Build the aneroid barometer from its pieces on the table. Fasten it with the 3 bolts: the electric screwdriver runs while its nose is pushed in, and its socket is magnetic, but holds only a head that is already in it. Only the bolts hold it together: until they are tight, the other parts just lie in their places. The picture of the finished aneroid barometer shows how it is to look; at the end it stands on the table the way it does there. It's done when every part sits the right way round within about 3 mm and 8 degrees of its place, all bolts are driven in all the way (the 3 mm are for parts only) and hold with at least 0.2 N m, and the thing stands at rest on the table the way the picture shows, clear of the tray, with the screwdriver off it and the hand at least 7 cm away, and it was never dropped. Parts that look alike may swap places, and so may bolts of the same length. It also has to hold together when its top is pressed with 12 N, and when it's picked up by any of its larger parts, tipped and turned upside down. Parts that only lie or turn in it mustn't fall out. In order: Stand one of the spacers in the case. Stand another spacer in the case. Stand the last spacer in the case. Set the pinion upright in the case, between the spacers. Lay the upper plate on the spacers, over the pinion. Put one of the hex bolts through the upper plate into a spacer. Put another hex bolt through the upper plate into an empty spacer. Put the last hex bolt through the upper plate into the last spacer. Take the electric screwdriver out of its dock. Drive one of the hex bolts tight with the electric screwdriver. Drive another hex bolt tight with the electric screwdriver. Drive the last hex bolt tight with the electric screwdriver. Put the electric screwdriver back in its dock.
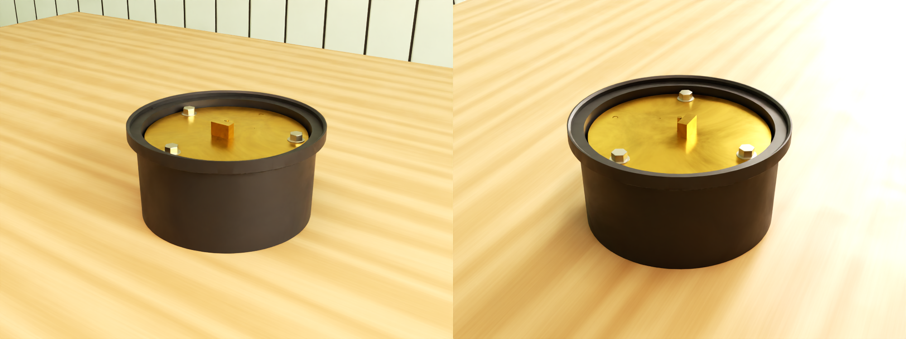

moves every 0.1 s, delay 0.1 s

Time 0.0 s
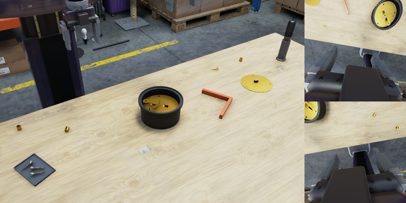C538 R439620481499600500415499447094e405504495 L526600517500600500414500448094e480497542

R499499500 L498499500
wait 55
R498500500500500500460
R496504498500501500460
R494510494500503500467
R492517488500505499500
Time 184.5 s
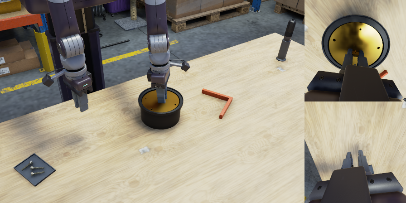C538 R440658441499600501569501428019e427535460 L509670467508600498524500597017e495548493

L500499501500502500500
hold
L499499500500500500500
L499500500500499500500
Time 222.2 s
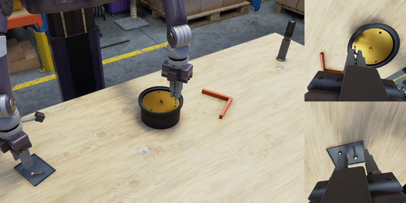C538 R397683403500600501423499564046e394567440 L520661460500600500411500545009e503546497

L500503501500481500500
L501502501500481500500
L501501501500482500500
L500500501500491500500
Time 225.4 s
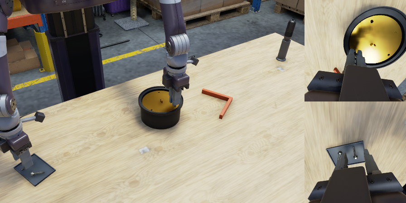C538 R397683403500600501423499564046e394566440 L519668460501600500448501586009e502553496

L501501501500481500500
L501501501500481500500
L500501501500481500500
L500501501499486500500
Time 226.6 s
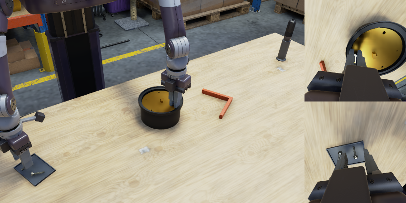C538 R397683403500600501423499564046e394567440 L520670460501600500420501560009e502555496

hold
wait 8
L499500501
hold
L499500501500500501514
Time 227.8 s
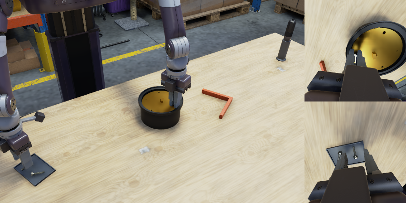C538 R397683403500600501423499564046e394567440 L520670460501600500420501560009e502555496

L499500501499500501505
L500500501
hold
hold
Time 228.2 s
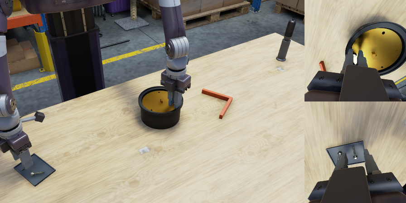C538 R397683403500600501423499564046e394567440 L519670459501600499420501560014e502555496

hold
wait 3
L500497502
L501493502
L501484501
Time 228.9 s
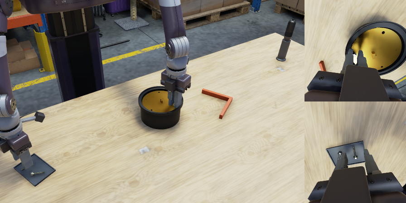C538 R397683403500600501423499564046e394567440 L519670460500600499420501560014e503555496

L501478501
L501478501
L501483501
L500490501
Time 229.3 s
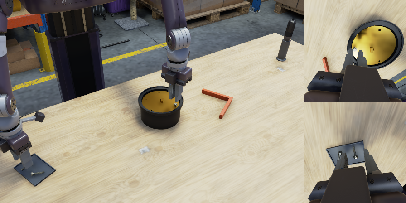C538 R397682403500600501423499564046e394567440 L520662460501600499420501560014e503548497

hold
hold
hold
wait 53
R500500501500500500464
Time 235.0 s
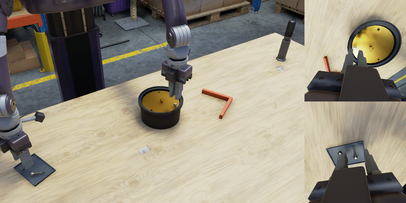C538 R397683403500600501423499564046e394567440 L520661460500600499420501560014e502546497

R501502501
R501504501
R501504501
R501504500
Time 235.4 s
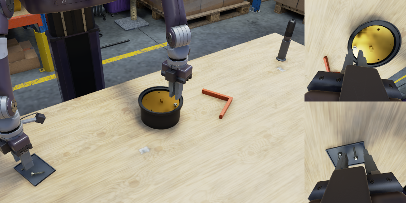C538 R397684403500600502423499564027e394568441 L520661460500600499420501560014e502546497

R501504500
R501505500
R501505500
R501504500
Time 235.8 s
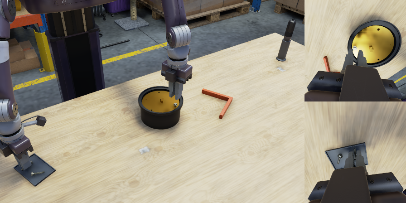C538 R398686402500600501423499564009e394571441 L520661460500600499420501560014e502546497

R501504502
R500503502
hold
R500500501
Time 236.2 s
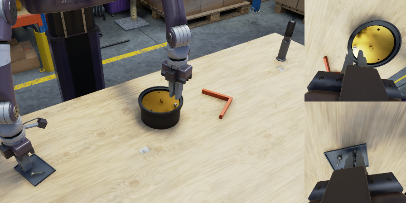C538 R398688402500600501423499564009e394573441 L520661460500600499420501560014e502546497

R500500501
R501501501
R501501501
hold
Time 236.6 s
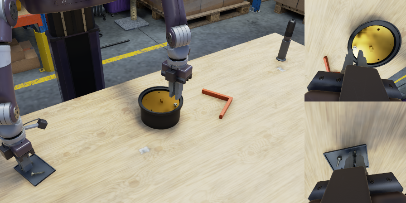C538 R398689402500600501423499564009e394574442 L520660460500600499420501560014e502546497

R500499501
hold
hold
hold
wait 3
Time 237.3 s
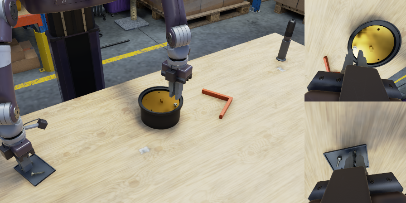C538 R398689402500600501423499564009e394574442 L520661460500600499420501560014e502546497

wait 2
R500499501499500500491
hold
R500499502
hold
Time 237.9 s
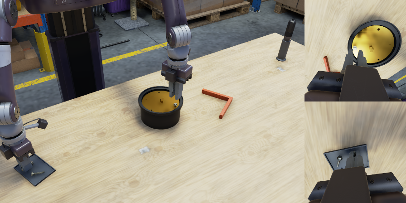C538 R398689402500600501423499564005e394574442 L520661460500600499420501560014e502546497

hold
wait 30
R500497501 L499499502500499500507
R501495502 L497498502499498501500
R502490503 L494496503498495503500
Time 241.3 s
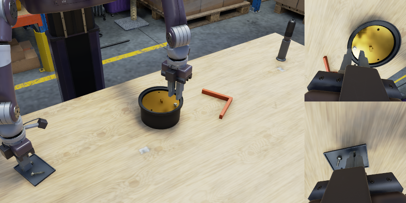C538 R398689402500600501423499564005e394574442 L519660460500600499419501559021e502546497

R504484505501501499500 L490494503498491505500
R509480509502501498500 L486492505497488507500
R517477515503502496500 L483490505497486509500
R526477523504503494500 L482490506497484510500
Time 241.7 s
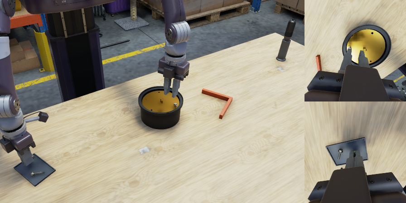C538 R401683405501600502424500565005e395567441 L515658461493600495412496548021e502543497

R534479529506504492500 L482490507497484510500
R541481535507504491500 L481490507497484510500
R544483539507505490500 L480489506497484511500
R544483540508505490500 L479490507498484512500
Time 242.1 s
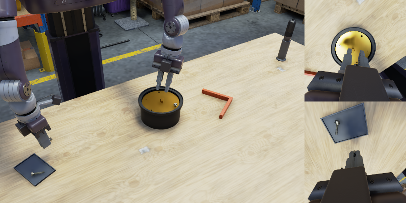C538 R415674417512599509428503569005e401556442 L507654463482598488405486527021e503537499

R544481538508505489500 L479490506499484512500
R544479536508505489500 L480490506499484512500
R543481535508505490500 L480490506500485512500
R542483536508504490500 L481489506500485513500
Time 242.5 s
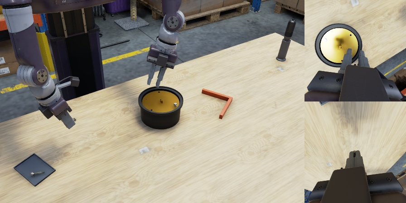C538 R433667432526595517434505575005e409548445 L498650465470593481405470505021e503534502

R542484537508504490500 L481489506500485513500
R542483538509504490500 L482489506501485513500
R542483538509505490500 L480490507502486513500
R541482536509505490500 L480490507502487514500
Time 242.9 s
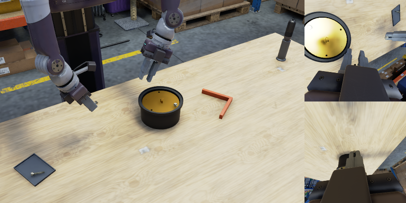C538 R450660447539588526439504579005e417544451 L491646467458587474413454484021e504531504

R541480536509504490500 L479490506502487514500
R539480534508504491500 L480489505502487513500
R535482530507503492500 L482490505502489512500
R527486525506503493500 L487492505502491510500
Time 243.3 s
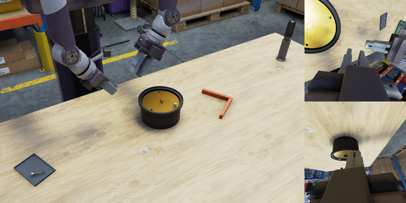C538 R466653461551580532445501583005e425541457 L483642469448580468427440467021e504530505

R519490519505502495500 L491495504502494507500
R511494512503501497500 L494496502501497504500
hold
hold
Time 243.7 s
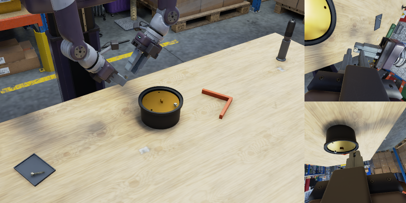C538 R474650467556575536447499585005e429540461 L479641470444576466436434461021e504530505

hold
hold
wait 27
L499501500
L498503499
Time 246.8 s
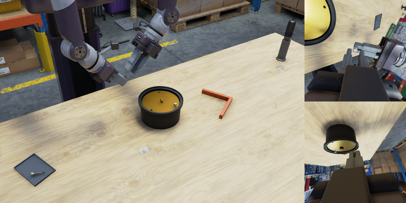C538 R474650467556575536447499585005e430540461 L479641470444575466436434461021e504530505

L496506497
L493509496500499500500
L492510496
L494506497
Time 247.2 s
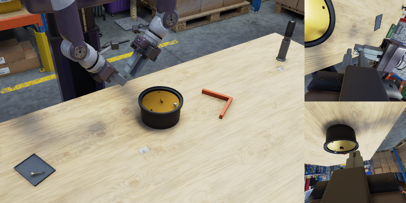C538 R474650467556575536447500585005e429540461 L478643469444575466436434460021e503532504

L497503499499500500500
L498501500
hold
hold
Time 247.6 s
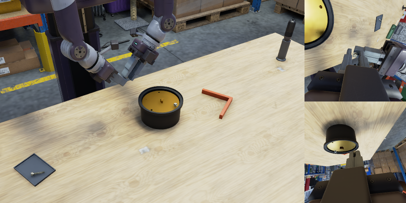C538 R474650467556575536447499585005e430540461 L476645468444575465436434461021e502535503

L499499501500500500479
hold
hold
hold
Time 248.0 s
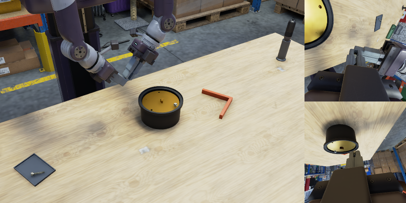C538 R474650467556575536447499585005e430540461 L476645468444575465436434461009e502535503

hold
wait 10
R500499501500500499515
R500499501500500499511
R499499501500500500500 L500499501
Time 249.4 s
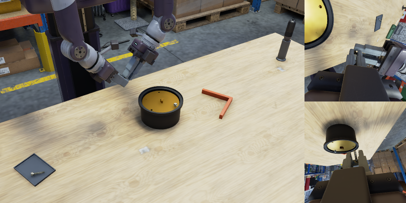C538 R474650467556575536447500585020e429540461 L476645468444575465436434461009e502535503

hold
hold
R498498501
R497497500500500500530 L501498501
R493494498 L503496502
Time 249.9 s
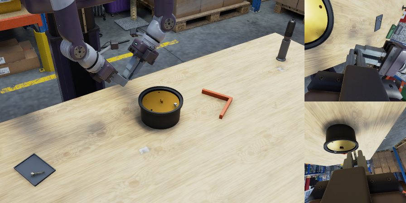C538 R473649467556575536447500585016e429539461 L476645468444575465436434461009e502535503

R489489495 L505494503501499499500
R483488489499501501500 L507494502503498498500
R478491483499501503500 L510496499506496496500
R475499476498501505500 L512500496509494494500
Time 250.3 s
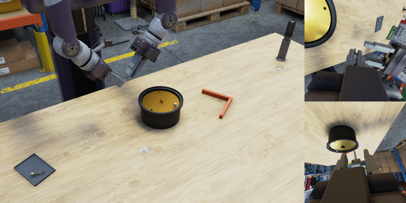C538 R468646464556575535447500585046e426536460 L479644468446577466436436457009e503532504

R472508471498502508500 L513505493511492493500
R470514466497503510500 L514509492512491491500
R468517462496503511500 L514509491512490490500
R465519460495503512500 L514508491512490490500
